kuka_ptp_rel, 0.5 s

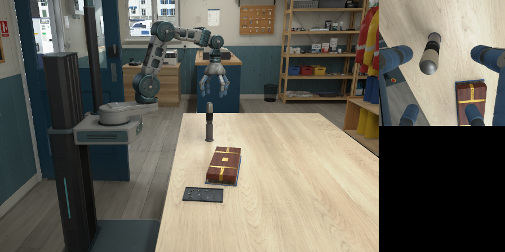R joints -26 0 13 95 14 74 76, 549 202 1030, -2 -8 -100, 45 -89 6, 110, tips 0 -64 157, 64 0 158, 0 65 158, -64 0 158. Torso joints 588. Base. Camera 430 -1495 1374, -1 95 -30, 100 1 -1

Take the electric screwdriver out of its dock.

PTP_REL {A1 -2.29, A2 -2.39, A3 2.14, A4 -2.84, A5 1.48, A6 1.11, A7 -2.10}
GRIP(110.5)
